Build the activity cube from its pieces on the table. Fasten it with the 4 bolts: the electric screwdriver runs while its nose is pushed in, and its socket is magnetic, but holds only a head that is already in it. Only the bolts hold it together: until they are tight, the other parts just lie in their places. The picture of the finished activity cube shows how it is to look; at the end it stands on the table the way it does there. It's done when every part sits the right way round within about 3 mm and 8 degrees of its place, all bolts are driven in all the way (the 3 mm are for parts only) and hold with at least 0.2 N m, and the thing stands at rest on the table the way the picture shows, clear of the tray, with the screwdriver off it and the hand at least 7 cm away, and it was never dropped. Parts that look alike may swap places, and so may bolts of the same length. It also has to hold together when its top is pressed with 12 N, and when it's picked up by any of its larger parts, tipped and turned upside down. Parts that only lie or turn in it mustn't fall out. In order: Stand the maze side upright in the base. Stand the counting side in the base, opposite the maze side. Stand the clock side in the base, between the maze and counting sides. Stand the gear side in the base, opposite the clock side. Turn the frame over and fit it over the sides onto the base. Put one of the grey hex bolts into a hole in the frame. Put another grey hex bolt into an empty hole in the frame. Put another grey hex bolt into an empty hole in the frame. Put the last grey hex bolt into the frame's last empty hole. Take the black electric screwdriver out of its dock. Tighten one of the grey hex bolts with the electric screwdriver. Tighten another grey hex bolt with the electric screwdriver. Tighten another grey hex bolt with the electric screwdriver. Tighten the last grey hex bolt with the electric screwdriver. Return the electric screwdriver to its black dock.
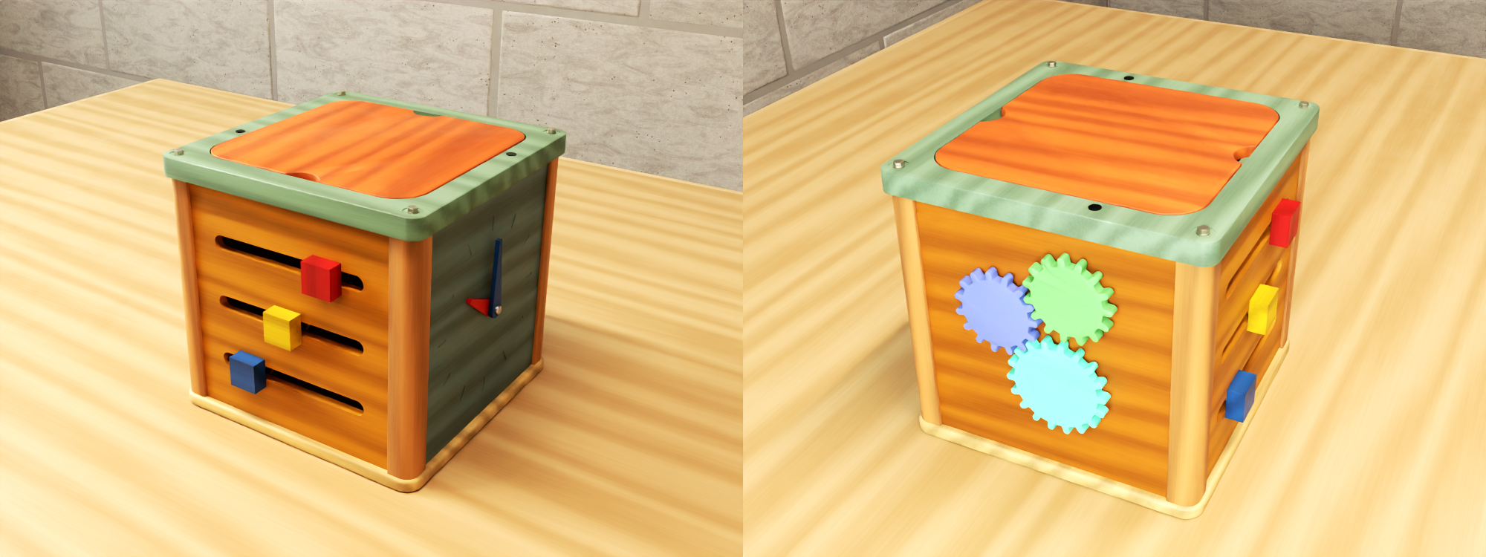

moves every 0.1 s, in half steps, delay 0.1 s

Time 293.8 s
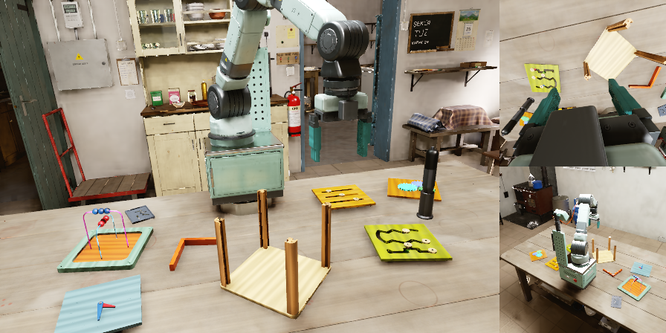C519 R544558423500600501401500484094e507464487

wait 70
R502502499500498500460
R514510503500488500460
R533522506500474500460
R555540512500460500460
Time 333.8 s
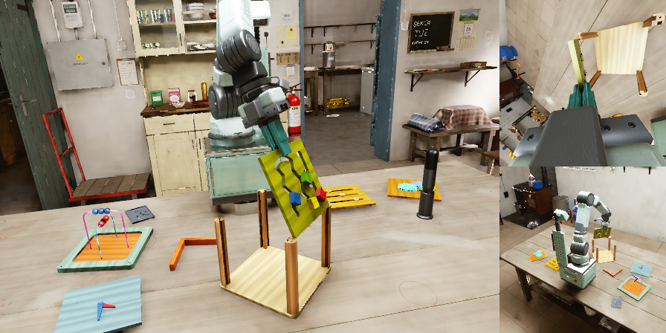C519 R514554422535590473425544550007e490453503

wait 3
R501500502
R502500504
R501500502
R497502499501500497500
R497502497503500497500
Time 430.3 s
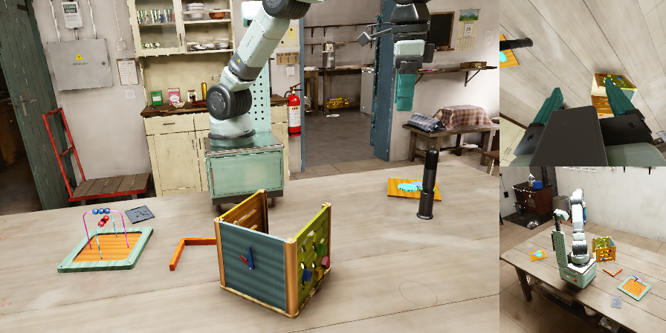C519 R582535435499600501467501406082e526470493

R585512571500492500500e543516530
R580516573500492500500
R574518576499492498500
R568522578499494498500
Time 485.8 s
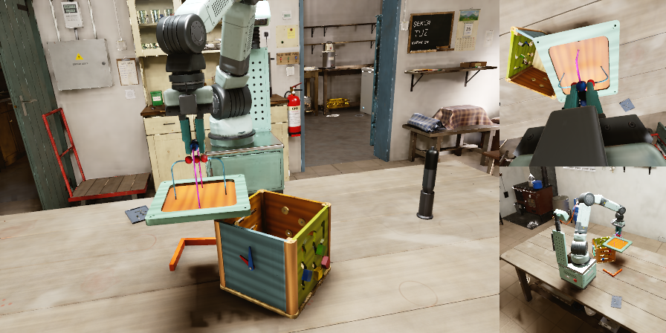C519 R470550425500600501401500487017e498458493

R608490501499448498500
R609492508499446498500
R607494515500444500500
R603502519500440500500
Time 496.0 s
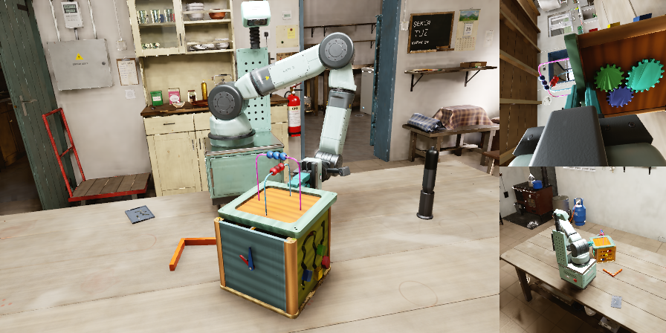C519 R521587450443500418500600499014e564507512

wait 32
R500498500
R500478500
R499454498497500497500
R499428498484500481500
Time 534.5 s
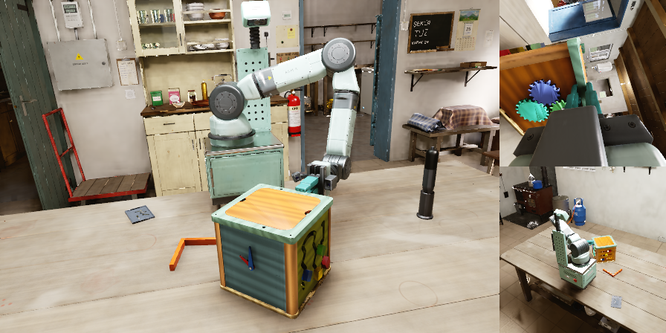C519 R525587443442499419501400500014e567511519

hold
hold
R500500500500500500500
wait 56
R500500500500500500514
R501500502500500500505
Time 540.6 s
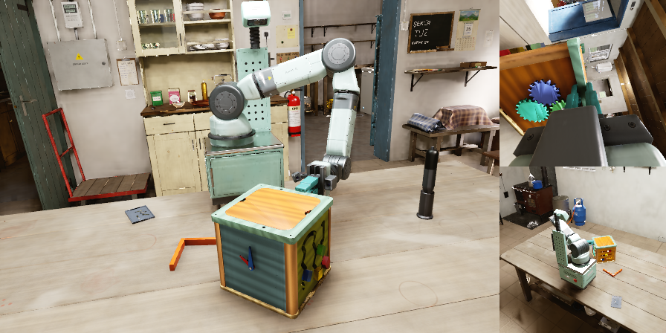C519 R525587443442499419501400500014e567511519

hold
R500500500
R504498505
R512498519
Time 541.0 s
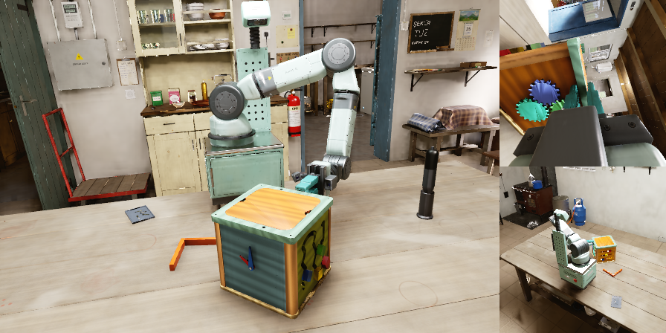C519 R525587444442499419501400500019e567511520

R518486527502502499500
R510454524505508496500
R495426513508514493505
R476414499509522490500
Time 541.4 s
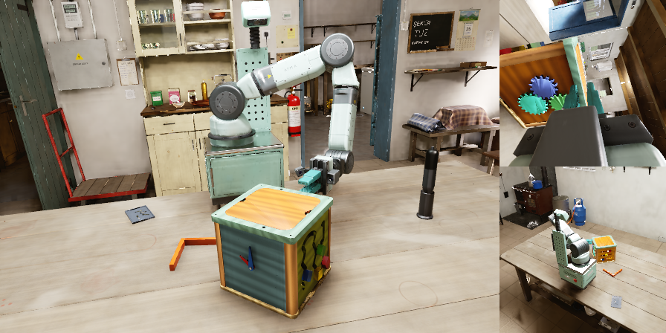C519 R528583448440501420499400499019e565505522

R458414487513528488500
R443416476514532486500
R430422472513534484500
R421432471513534484500
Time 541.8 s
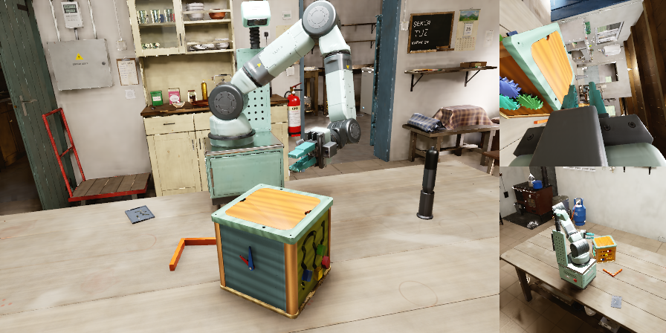C519 R520565446427514433490401491024e551483517

R411438472512536482500
R408450475511536480500
R405458478511536480500
R401460484509536479500
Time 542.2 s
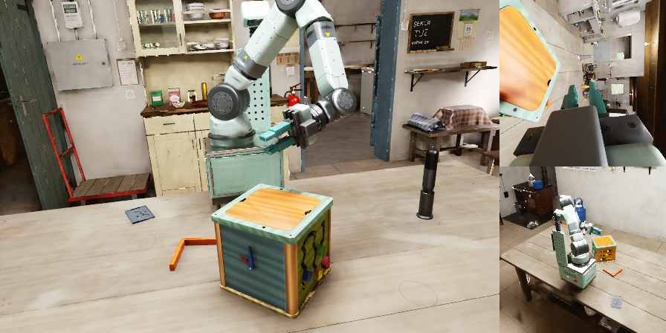C519 R502552440415529455474404487024e534468509

R399466489509534479500
R397474492507534480500
R394480495506536478500
R393486502504536479500
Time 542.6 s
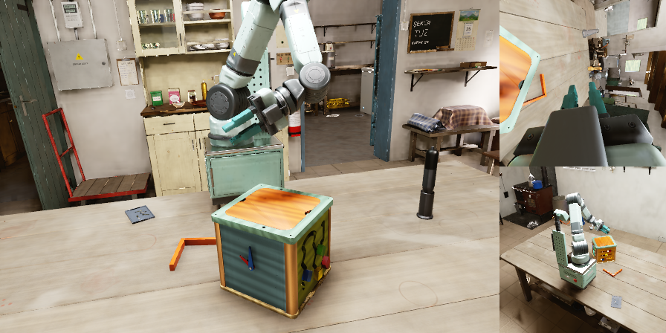C519 R481545438413545480457410489024e518460504

R394490511504534479500
R392492516502534478500
R392496522502534478500
R398502531502534478500
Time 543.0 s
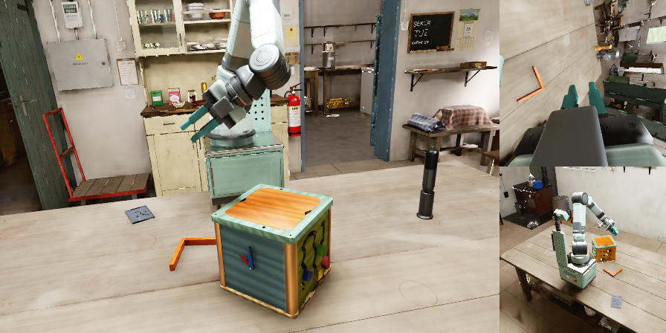C519 R458543439419559504441419500024e506457501

R400506536500534478500
R404508539498534479500
R400510545498534479500
R406514549496534480500
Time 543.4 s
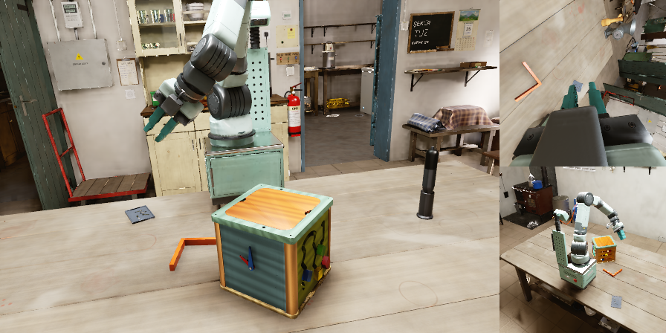C519 R437544447433571523431429516024e495456498

R409518557494534479500
R417522562494534479500
R419524567494534479500
R425528569494534481500
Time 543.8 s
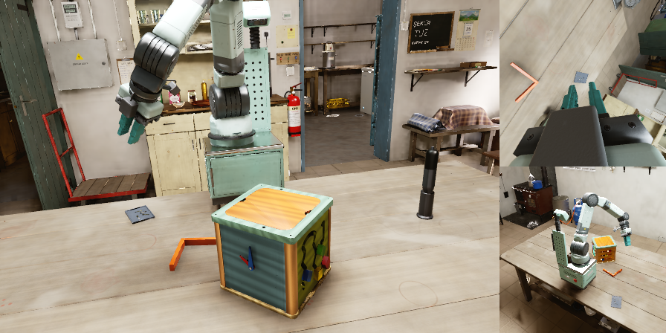C519 R419548458452581534427441535024e485456495

R430532572492532481500
R434536577491532482500
R438540581489532483500
R444546581489532483500
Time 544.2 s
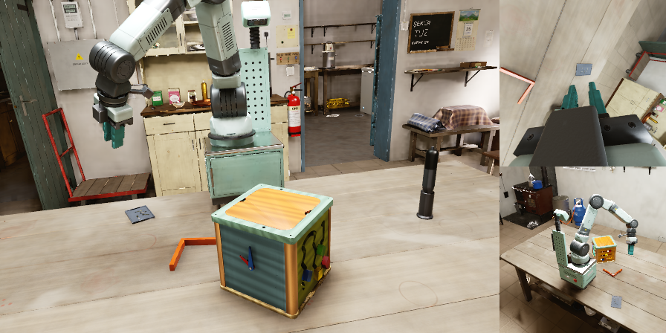C519 R404554473473588539431454556024e473457492

R449550581489532483500
R451552582489532483500
R459554579488532486500
R462562582486532486500
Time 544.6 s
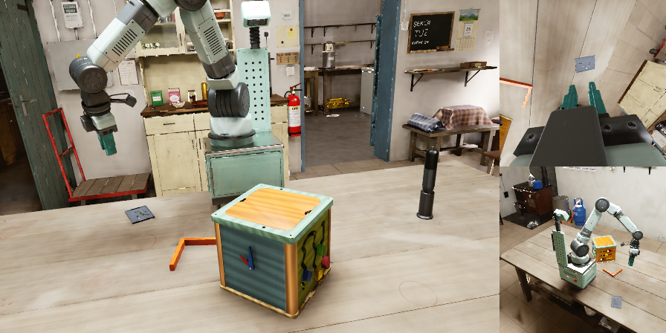C519 R393565490493593536441467574024e459461490

R470568579486530486500
R473572578486530486500
R478576574486530486500
R483578565487528488500
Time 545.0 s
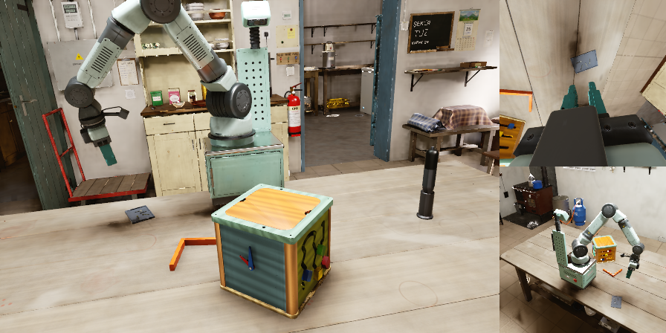C519 R386579506510596526457481588024e441467492

R486586562485528491500
R490590554486526493500
R494592548486524493500
R496596538489522494500
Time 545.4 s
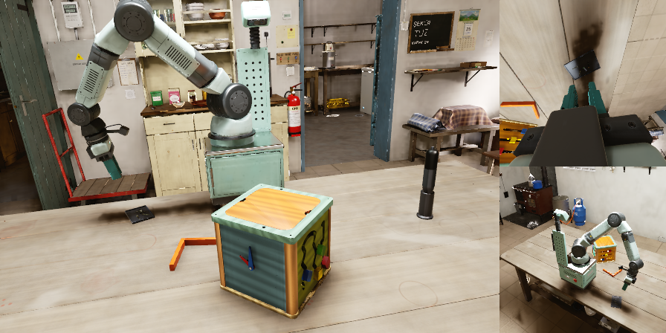C519 R383596519522597513475493596024e422477499

R498590527490518496500
R499570513492512497500
R500546506
R500522500498502501500
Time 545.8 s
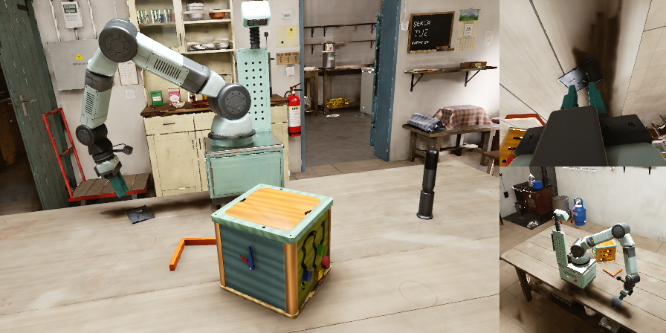C519 R383614525527596502487501599024e408489506

R500506500500502500500
hold
hold
hold
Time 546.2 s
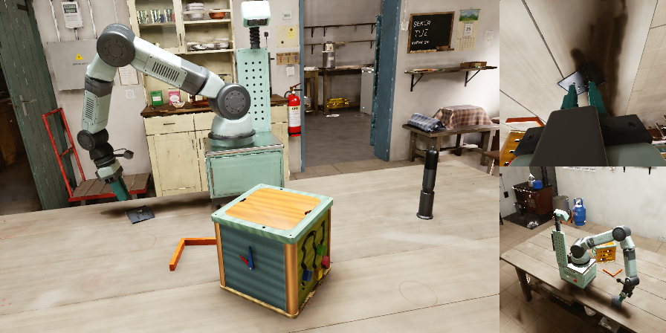C519 R383617525527596502489501599024e407491507

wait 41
R503500497495510498500
R506502493488524492500
R511504491483538485500e481514534
R516508487479546480500
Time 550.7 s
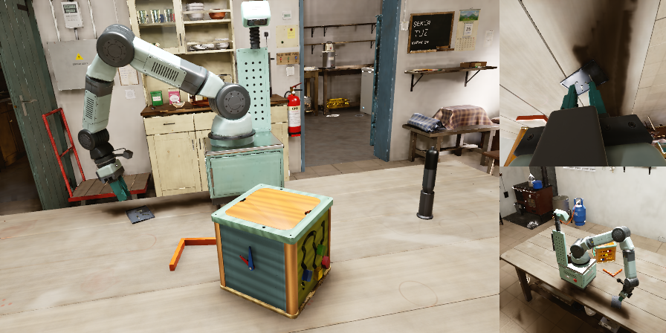C519 R384617524530595493500507600024e406492509

R518508486480550478500
R521510487481550473500
R522510485481548469500
R523510487480548467500
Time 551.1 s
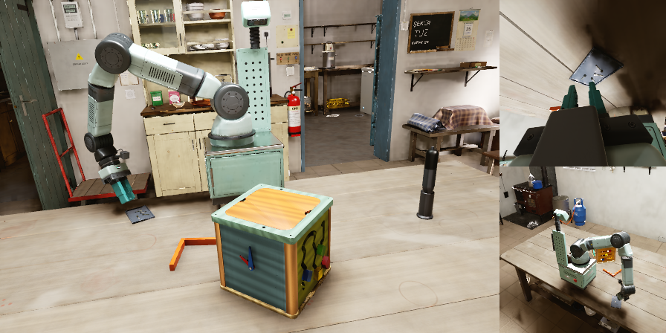C519 R388619521539586469536517592024e400497518

R523510487481548464500
R520510485482544462500
R519514488485540458500
R515518490485538458500
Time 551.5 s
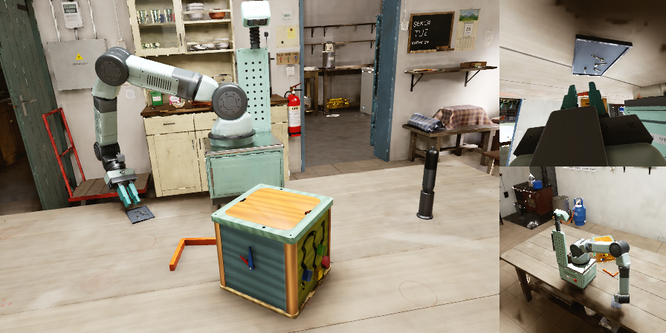C519 R392621518546569444568512572024e395506528

R510524494489528468500
R506528498494516479500
R502520499496506491500
hold
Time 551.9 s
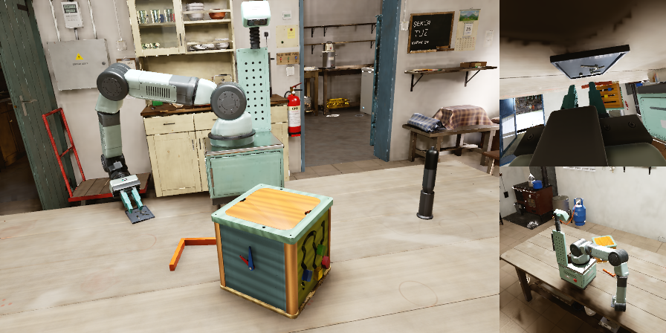C519 R394626517549555432581501559024e391518534

R500502500
hold
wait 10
R500500500500502500487
R500504500
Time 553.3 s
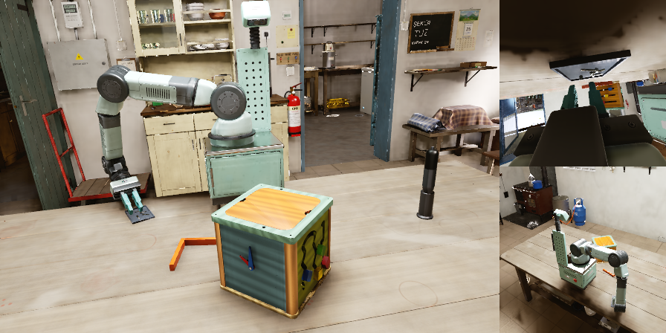C519 R394627517548555432581501559024e391520535

R502510499
R502512499
R500510500
R500506500502500499500
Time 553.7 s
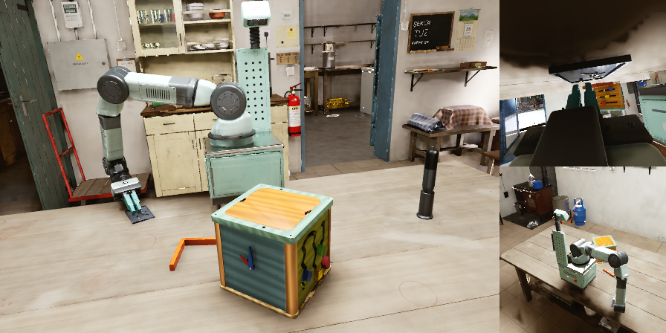C519 R394628517548555432582501558011e390521535

R500506500
hold
R500504500
R499504498
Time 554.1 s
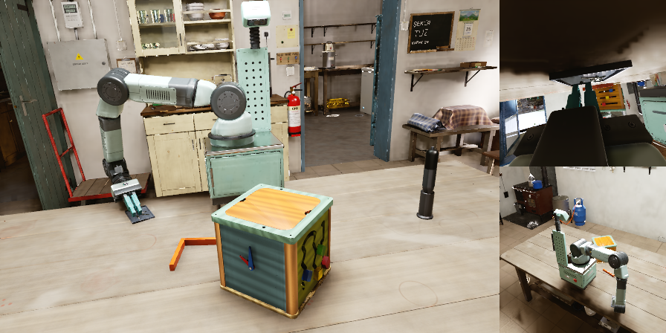C519 R394629517548555432582500558011e390522535

R500504500
R500504500
hold
R500504500
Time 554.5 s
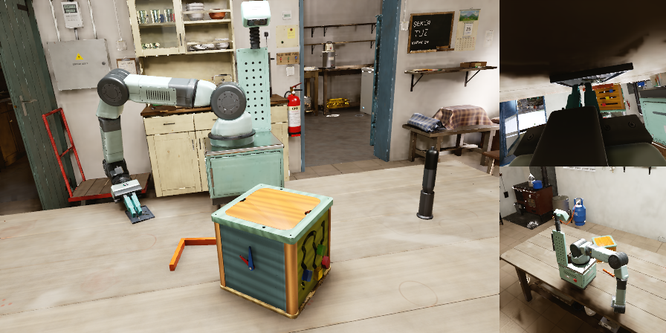C519 R394630517548555432582500558011e390523535

hold
R500500500
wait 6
R500500500500500500489
hold
hold
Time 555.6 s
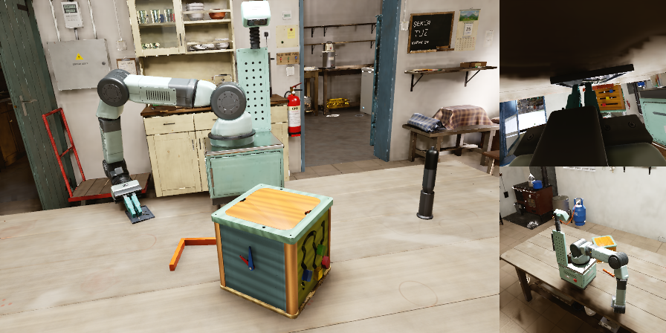C519 R394630517548555432582500558011e390523535

hold
hold
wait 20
R499490498499496503500
R500470494499490507500
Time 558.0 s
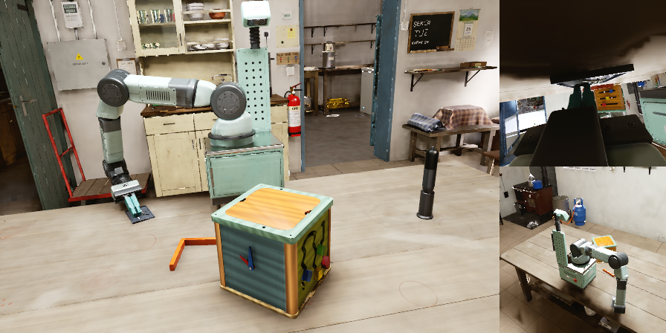C519 R394630517548555432582500558006e390523535

R497450477497480514500
R494440453493464525500
R493440429491452532500
R495444413489446532500
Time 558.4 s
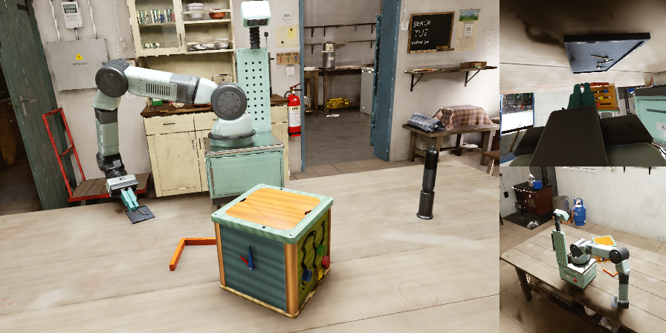C519 R393622512551559438572510569006e392513530

R497452408488448533500
R503458406486450529500
R508462408487452527500
R515464405487452527500
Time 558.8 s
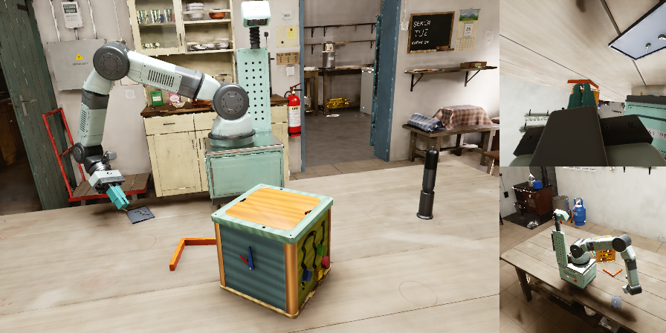C519 R393611494557567453537530588006e399501515

R521466403487452527500
R524470406486452525500
R527468403486452523500
R530466404485454521500
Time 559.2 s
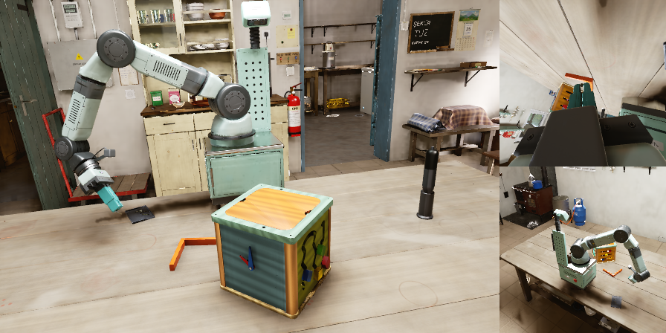C519 R397604474558574467498542591006e407493503

R537466405486456519500
R546466406486456519500
R554470409485456517500
R558472414485456517500
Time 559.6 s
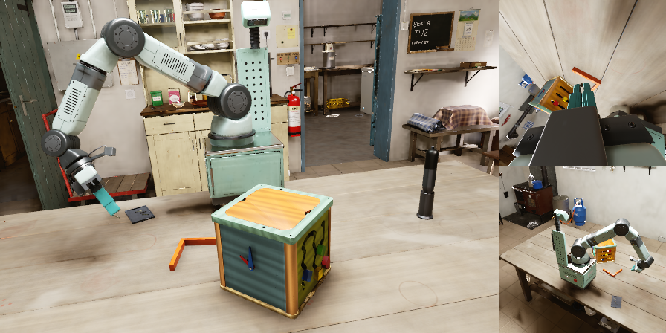C519 R405597454556579478463549579006e416487493

R563472416485454517500
R568472416485454517500
R572474421486456514500
R574472422486456514500
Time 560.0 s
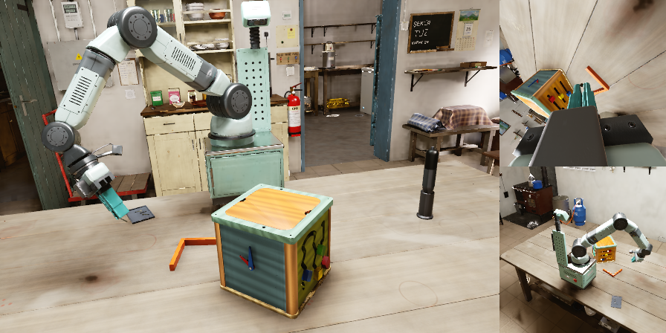C519 R418592437552584487434550557006e426483485

R576474426484456515500
R580476431486456512500
R584478436486456512500
R588480436486456512500
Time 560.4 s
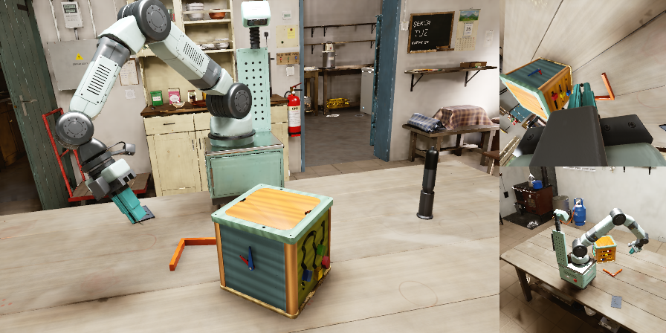C519 R434587422547588494416546528006e437480478

R588484440486458512500
R595482442485456510500
R596482448485454510500
R595484453485454510500
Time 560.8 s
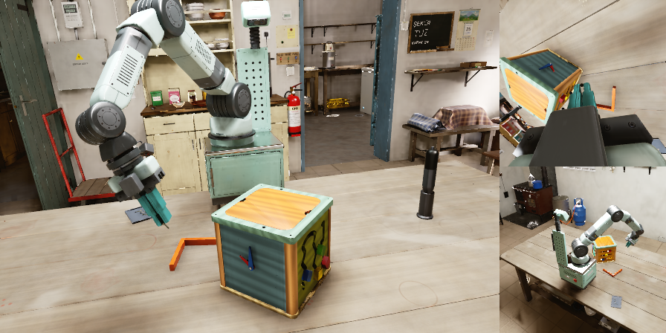C519 R452583409540592499409540495006e447479473

R594484460487456510500
R600482464487454510500
R600482470485454510500
R605482472485452510500
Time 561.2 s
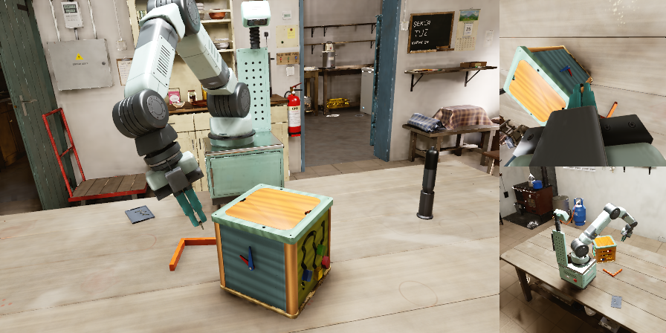C519 R472579401533594502413531461006e458479468

R607484476485450510500
R608486480485448510500
R608488484485448510500
R601492489485446510500
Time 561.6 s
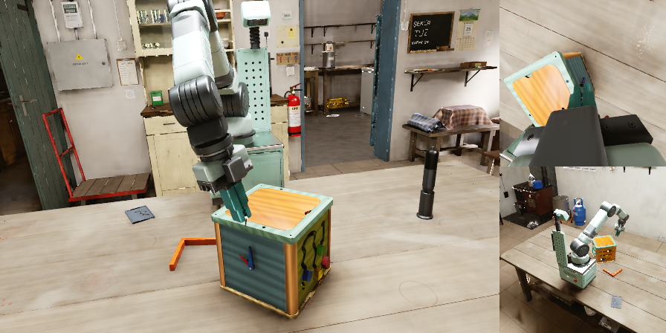C519 R494576396526597502431519430006e470479465

R582500495486450508500
R553512498488460507500
R530516499493474503500
R510512498496490502500
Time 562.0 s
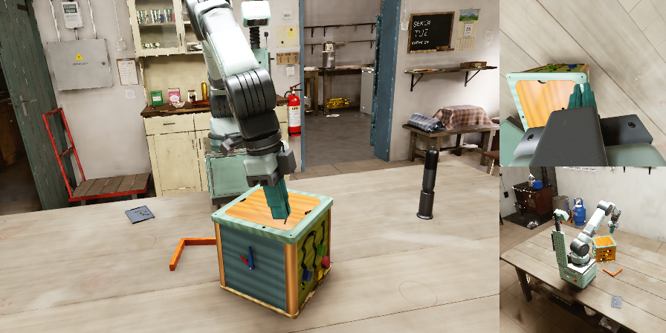C519 R511576394519598500459508409006e479480464

R502504499
R500500500500500500500
hold
hold
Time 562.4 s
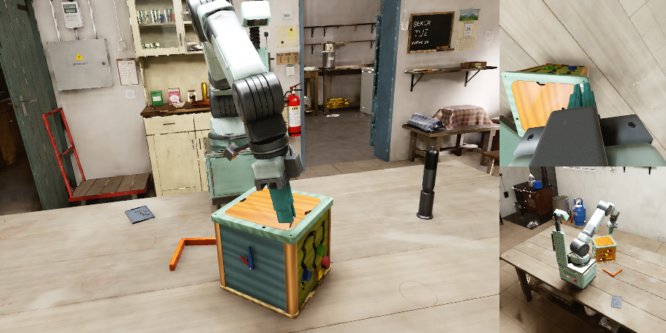C519 R512577394518598499463506407006e479480463

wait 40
R500502500
R500508500
R497512499
R497512499
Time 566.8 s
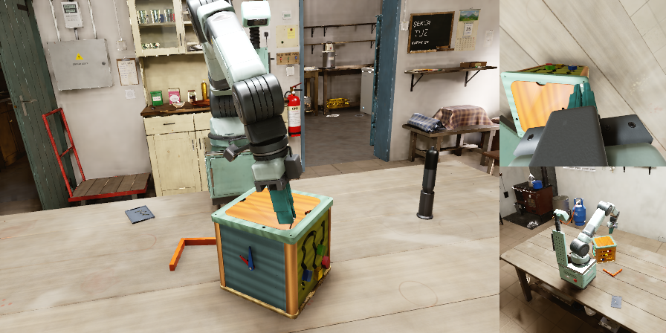C519 R512578394519598499463506407006e479481463

R498510501
R501510502
R500510500
R500508500
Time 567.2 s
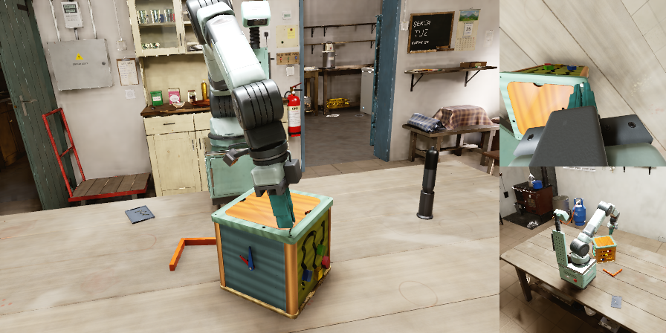C519 R512580394519598499463506407006e479482462

R502506499
R502504499
R504504498
R500500500
